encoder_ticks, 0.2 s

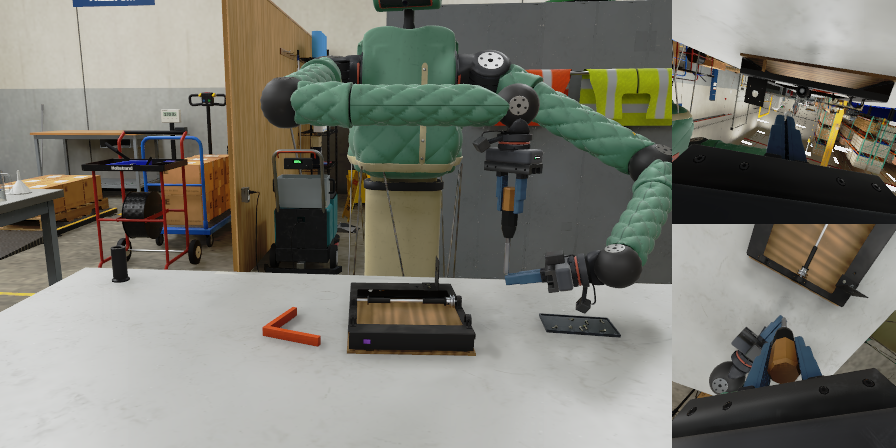R joints 82 9 -89 93 -99 90 -48, 706 212 268, 1 0 -100, -74 -68 0, 31. L joints 46 52 -69 87 145 -69 77, 709 224 108, -26 -94 -24, 96 -27 0, 2. Torso joints 775. Camera 1870 -38 475, -97 -10 -21, -10 99 0
2980,2145,1033,3104,922,3068,1499,31,2569,2640,1264,3032,3702,1263,2926,2,775

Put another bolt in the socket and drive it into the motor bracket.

2985,2146,1028,3103,927,3064,1385,21,2569,2640,1265,3033,3704,1263,2925,0,775
